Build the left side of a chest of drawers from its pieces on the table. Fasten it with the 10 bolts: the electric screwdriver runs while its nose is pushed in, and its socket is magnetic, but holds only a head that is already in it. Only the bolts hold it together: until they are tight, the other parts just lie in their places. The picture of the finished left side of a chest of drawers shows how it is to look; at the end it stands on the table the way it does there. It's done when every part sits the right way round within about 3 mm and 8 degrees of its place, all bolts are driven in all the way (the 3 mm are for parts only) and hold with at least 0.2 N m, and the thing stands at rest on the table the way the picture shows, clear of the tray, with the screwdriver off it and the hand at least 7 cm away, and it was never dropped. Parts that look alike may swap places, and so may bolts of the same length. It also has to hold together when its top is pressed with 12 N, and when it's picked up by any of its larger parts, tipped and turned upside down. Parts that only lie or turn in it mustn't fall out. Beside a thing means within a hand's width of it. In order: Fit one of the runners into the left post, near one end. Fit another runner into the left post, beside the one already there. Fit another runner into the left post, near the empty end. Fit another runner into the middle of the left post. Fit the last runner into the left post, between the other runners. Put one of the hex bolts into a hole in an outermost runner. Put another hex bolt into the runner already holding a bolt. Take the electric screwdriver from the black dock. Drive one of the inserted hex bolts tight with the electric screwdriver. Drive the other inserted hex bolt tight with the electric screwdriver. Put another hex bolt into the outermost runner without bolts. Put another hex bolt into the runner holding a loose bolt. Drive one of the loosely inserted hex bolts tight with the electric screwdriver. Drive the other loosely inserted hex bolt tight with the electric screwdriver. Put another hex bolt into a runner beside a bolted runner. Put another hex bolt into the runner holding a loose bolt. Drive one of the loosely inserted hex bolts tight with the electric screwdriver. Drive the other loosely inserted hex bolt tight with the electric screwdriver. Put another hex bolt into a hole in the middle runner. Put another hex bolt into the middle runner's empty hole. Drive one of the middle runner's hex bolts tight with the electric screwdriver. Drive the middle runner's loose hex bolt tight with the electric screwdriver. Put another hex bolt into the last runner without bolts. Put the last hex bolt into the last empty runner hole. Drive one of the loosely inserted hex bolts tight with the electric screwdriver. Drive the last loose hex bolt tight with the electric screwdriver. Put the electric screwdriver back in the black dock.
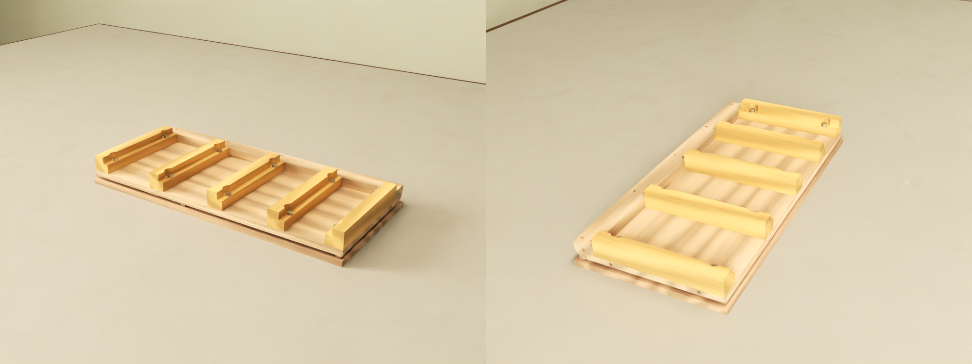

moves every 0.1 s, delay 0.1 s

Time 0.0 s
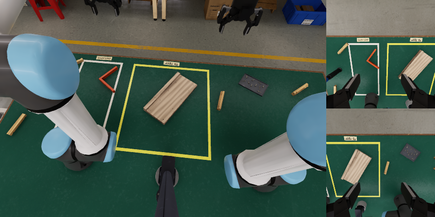C562 R567619399500600499600500491085 L437621428500600500600500491085

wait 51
L499501500
L495504500500501500500
L490508500500503500500
L482514501500505500500
L475520501500507500489
L467526501500509500500
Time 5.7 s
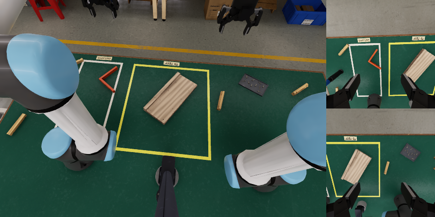C562 R567619399500600499600500491085 L431626428500600500599500485085

L462530501500510500484
L460532501500511500500
L459533501501511501493
L459533501501511501500
L458533500500511501494
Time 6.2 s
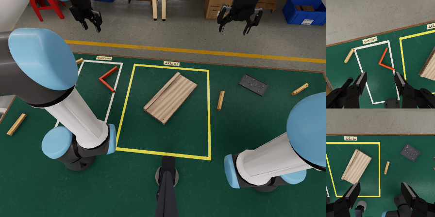C562 R567619399500600499600500491085 L410643429500600500594500466061

L458532501500511501500
L457533502501511500500
L458533501501511500500
L459533500500511501490
L458534500500511501500
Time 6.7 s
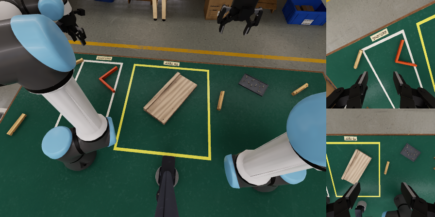C562 R567619399500600499600500491085 L386661429501600500585500447048

L458532501501511501500
L458532501501511501500
L459532501500511501500
L458534501500511501500
L460532502501510501500
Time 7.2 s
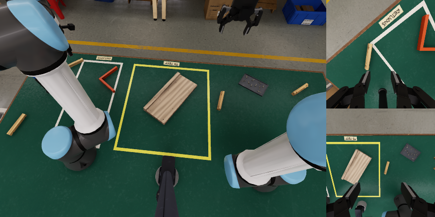C562 R567619399500600499600500491085 L363679428500600499571499430046

L465528501501509501500
L472521500500508501500
L480515500500505501500
L488509500501503500500
L494504500
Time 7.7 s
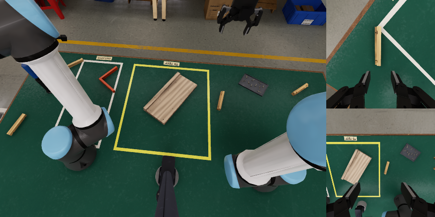C562 R567619399500600499600500491085 L348692428500600500561500420046

L498501500
hold
hold
hold
hold
hold
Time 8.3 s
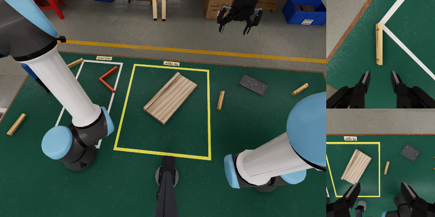C562 R567619399500600499600500491085 L347692428500600501560500420046

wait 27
L501501501499500501500
L505503504498500502500
L509507508497500503500
L514513513496500505500
L519517515495500507500
L521521515495500508500
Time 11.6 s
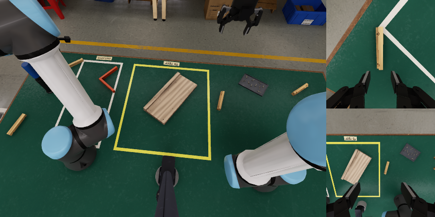C562 R567619399500600499600500491085 L352696433494600495560500420046

L517521514496500507500
L511519509
L505515505
L501510502500500501500
R500500500 L500505501
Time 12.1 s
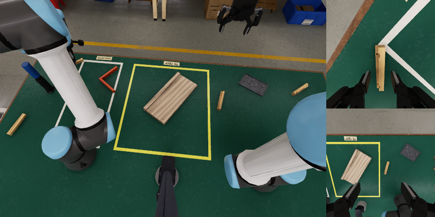C562 R568619399500600499600500491085 L358706438486598490560500420046

L500502500
hold
hold
L500500500500500500463
hold
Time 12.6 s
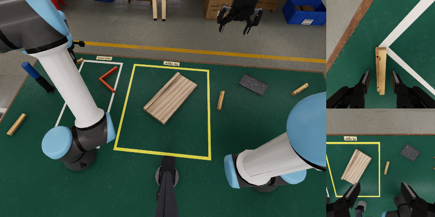C562 R567619399500600499600500491085 L358707438486598490560500420045

hold
hold
hold
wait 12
R500503498 L500497500
R501508495500501500494 L500493500
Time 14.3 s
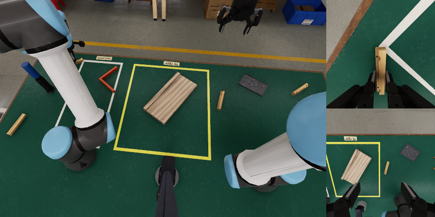C562 R567620399500600499600500491085 L358707438486598489560500420017

R502516491 L501487499
R502524487500502500493 L503482498
R503532483500503500500 L509480495500503500500
R505537478501503500493 L516482489500505500500
R506541476501503500500 L526487482500507500500
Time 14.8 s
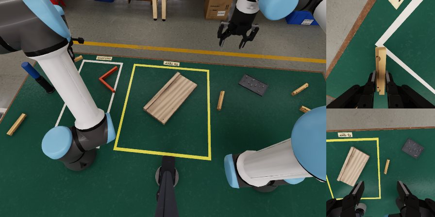C562 R569634391500600499599500487065 L362698436485598490557501418017

R505543475500504500491 L535491476500510500500
R504543475500504500500 L540495471499512500500
R504541474501503500500 L541496469499512500500
R504541475501503500500 L543498469500512499500
R504543475500504500491 L545499468500513499500
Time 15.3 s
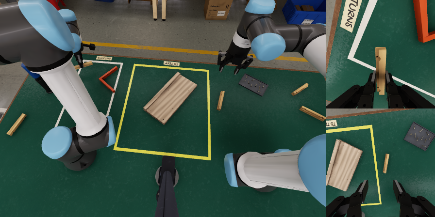C562 R572658377499600499598501480056 L384695420483598494538501408017

R505543476500504499500 L545499468499513500500
R505543476500503499500 L546498468499513500500
R504543476500503500500 L545498469499512499500
R503541476501504500500 L544499470499512499500
R502535478501503500500 L544499470500513499500
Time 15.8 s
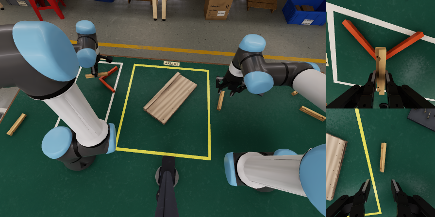C562 R574682364500600499596500473047 L409694403482598498514500401017

R502528482500502500500 L545499469500513499500
R502520487500502500500 L545498468499513499500
R501514492 L545498468499512500500
R500507496 L544498470500512499500
L543498471500513499500
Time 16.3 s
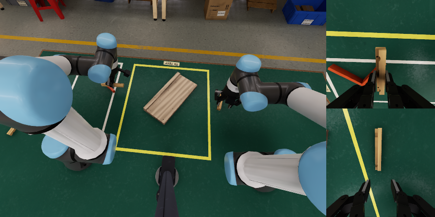C562 R575692358500600499596500471047 L435693386482598503490501401017

L543498471499513499500
L545498472499512499500
L545498471499512499500
L545498470499513499500
L545498469500513499500
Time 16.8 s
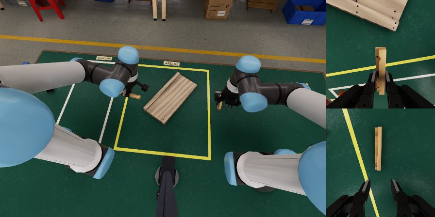C562 R575692358500600499596500471047 L459692371483598507466500406017

L546498468500513499500
L544498470499512499500
L542499471499512499500
L537503474499511499500
L531507479499508499500
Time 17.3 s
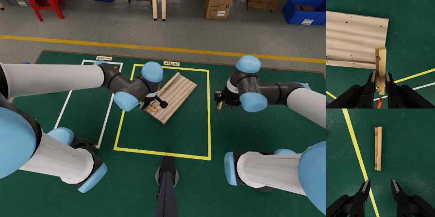C562 R575692358500600499596500471047 L483692354485598511445500417017

L522510485499506499500
L514511492500504499500
L508510497
L503508500
L501504501
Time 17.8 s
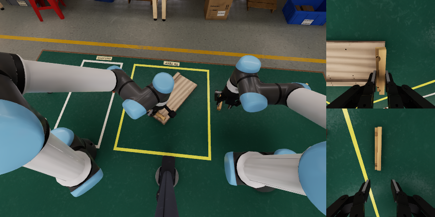C562 R575692358500600499596500471047 L490697350486598511440500420017

hold
L500500500
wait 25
L500502500
L501504499
L501506498
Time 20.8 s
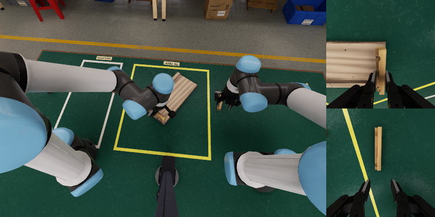C562 R575692358500600499596500471047 L490698350486598511440500420017

L501508498
L500508499
L499507500
L498505501
L499504501
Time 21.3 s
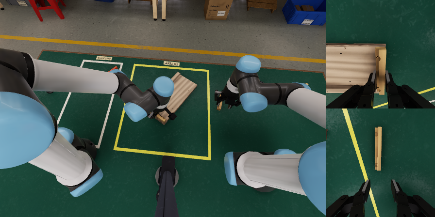C562 R575692358500600499596500471047 L490702349486598511440500420017

L499504500
L499504500
hold
L500503500
hold
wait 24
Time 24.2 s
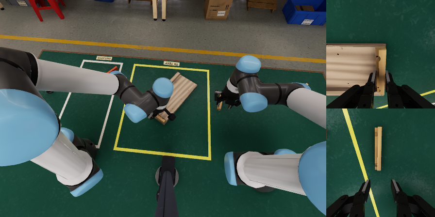C562 R575692358500600499596500471047 L490703349486598511439501420017

L500503500500500500500
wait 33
R501501503 L500503500500500501519
R502503508
R504505516 L499500501500500500500
R507508525500501500500 L499495500
R509511533 L500489500
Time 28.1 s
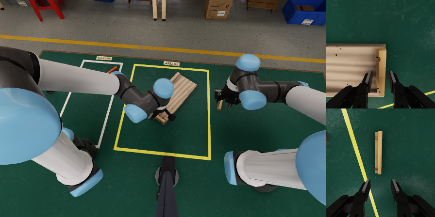C562 R576694363500600499596500471047 L489704349486598511439500420037

R510514540501501500500 L500482500
R510517540 L500475500
R509518534 L500468500
R506517524 L500465501
R503515514 L500466501
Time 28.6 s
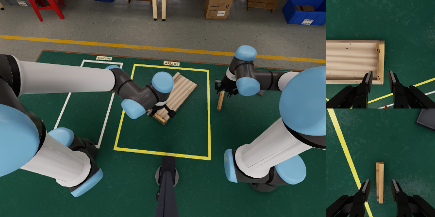C562 R581703382500600499595500470046 L490691349486598512439501421037

R501512506 L500472500
R500508502 L500480500
R500505500 L500488501
L500495500
hold
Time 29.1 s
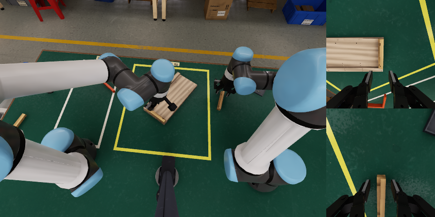C562 R582708385500600499595500470047 L489679350486598511439501420037

L500500500
R499500500500500500463
hold
R500500500
hold
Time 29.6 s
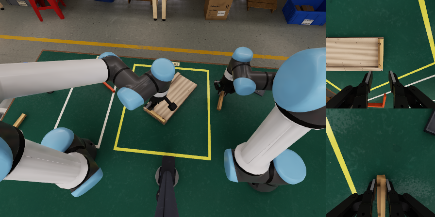C562 R581707385500600500595500470018 L489679350486598511439500420037

hold
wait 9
R500499500
R500495500
R500491500
R500486501
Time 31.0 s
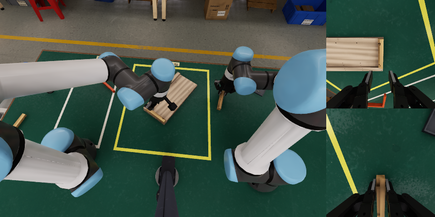C562 R581705385500600500595500470018 L489679350486598511439500420037

R497481501499500502500
R491478502498499504500
R486477503498497507500
R478481503497495510500
R472483505496494513500 L501499501
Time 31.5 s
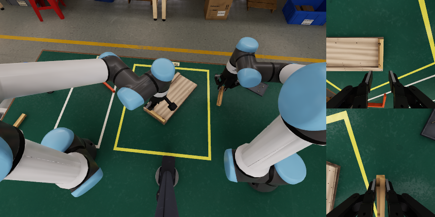C562 R575694386490599497596508473018 L489679350486598511439500420037

R468485506496494515500 L502497504500501498500
R466485506495494516500 L504494507500503496500
R466486507495493517500 L506489512499505493500
R466486507495493518500 L509485518499506491500
R466486507495493518500 L511480523498508488500
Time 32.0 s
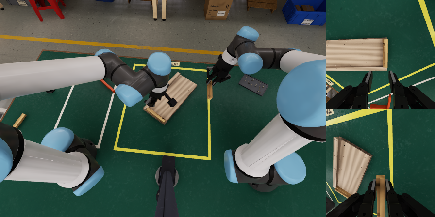C562 R557686389464592485593534483018 L492674355496599511434506425037

R466486506496493517500 L512477525498510487500
R464485506495493517500 L513475528498510485500
R464485506495493517500 L512476528498510485500
R464485505495493518500 L512475528498510485500
R465485505495493518500 L513474528498510485508
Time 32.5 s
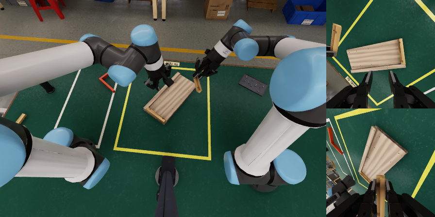C562 R538678392441576471580559491018 L499661370524597506425522438037

R466485506495493517500 L513475528498510486500
R466485507495493517500 L513478527498510486500
R468485507496493517500 L512484524498508487500
R469486507496494516500 L512489520498507489500
R473489506496495514500 L511496513499505493500
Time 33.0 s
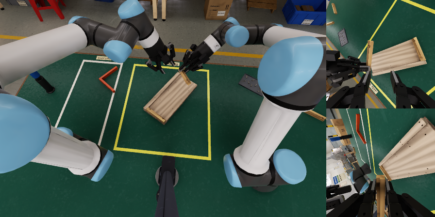C562 R519669395427553458561579494018 L505650384546589496422539450045

R479492505496495512500 L508502508499503496500
R485494504497496509500 L506504504500501497500
R491497502498498505500 L504504500
R496499501
R499500501 L500501500500500500500
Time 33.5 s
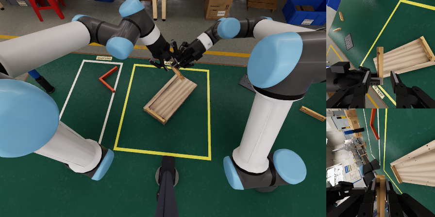C562 R512666396423541452550586493018 L508652386550586495423542452045

hold
hold
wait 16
L502503499
L503506499500500500492
L505509500
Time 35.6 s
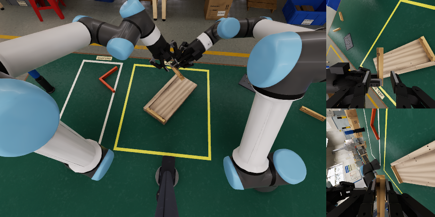C562 R512666396423541452550586493018 L509653385550587495423542452035

L507511500
L508513499
L508514499
L508513499
L507510499
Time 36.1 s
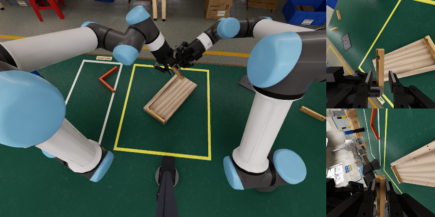C562 R512666396423541452550586493018 L513660385550587495423541452037

L504506500
L502504500
hold
hold
L500500500500500499473
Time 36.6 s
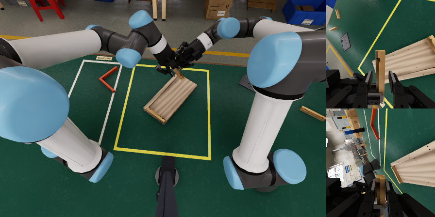C562 R512666396423541452550586493018 L514662385550587495423542452037

L500500500
hold
hold
hold
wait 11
R500500500500500500528
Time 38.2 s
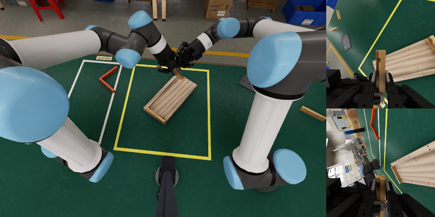C562 R512666396423541452550586493018 L514662385551586495423542452017

hold
hold
hold
hold
R503499501
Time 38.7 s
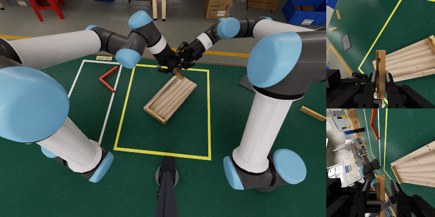C562 R512666396423541452550586493046 L514662385551586495423542452017

R506497504
R512494507
R518492508
R526492509500502499500 L499503498500499502500
R534494510499504497500 L497507496499497504500
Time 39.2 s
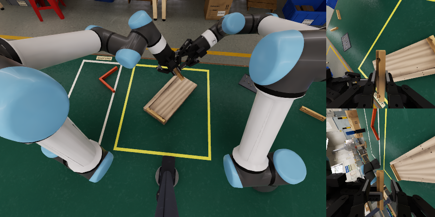C562 R521663400422542453551586493046 L514663385550587495423541452017

R541498506499505494500 L495512492499495506500
R545502502499506492500 L493518488500493509500
R549506499499508490500 L491523485500491512500
R550510497499510489500 L489527483499489514500
R550511495499510488500 L488529480499488515500
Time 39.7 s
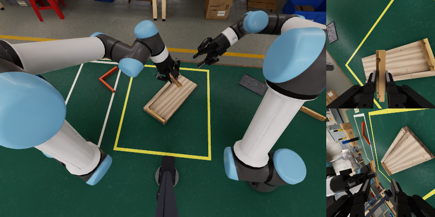C562 R546665402423552463561577483046 L510673378534594499425527439017

R550512494499510487500 L488529479499489515500
R550511495499510488500 L489529480499489515500
R551511496500510488500 L490529480499489515500
R552511495500510487500 L492529482499490513500
R552510495499510487500 L493529486499492511500
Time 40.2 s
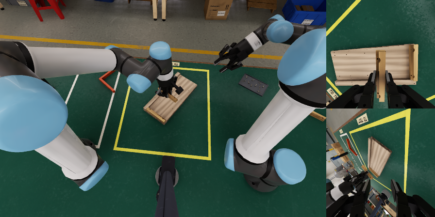C562 R574671399430568477572563469046 L505689367508600501435506424017

R550510495499510488500 L495525492499495507500
R550511495499510488500 L498520496499497504500
R551512495499510487500 L499513498
R550513496499510487500 L500508499
R551512496499511487500
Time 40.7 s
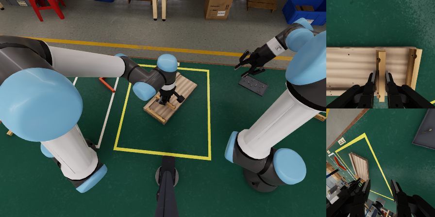C562 R602677397443581488576546453046 L503699365500600500439500421017

R551510496499510487500 L500501500
R552510496499510487500
R551510497499510488500
R551510496499510488500
R552510495499511487500
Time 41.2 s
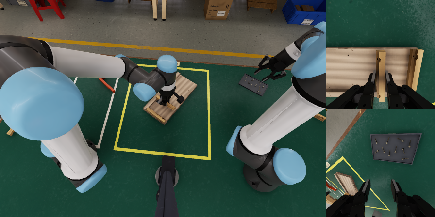C562 R630682395460592496573529438046 L503699365500600500439500421017

R552510496499511487500
R554510496498510488500
R554511495498510488500
R554511495499510487500
R553511496499510487500
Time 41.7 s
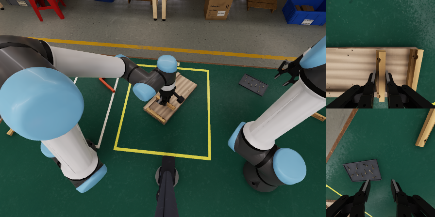C562 R659688393480598499564512424046 L503699365500600500439500421017

R552510496499510488500
R544508497499509489500
R536507498500507491500
R526505498500505493500
R516504499500503495500
